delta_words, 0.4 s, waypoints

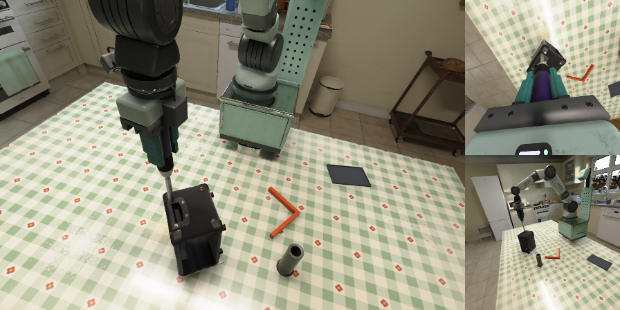R -96 290 293, 0 100 0, 41 0 91, 30. Camera 651, 6 70 71, 100 -9 0

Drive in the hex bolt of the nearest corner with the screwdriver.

R left 8 up 1 near 1 tipright 3 close 30
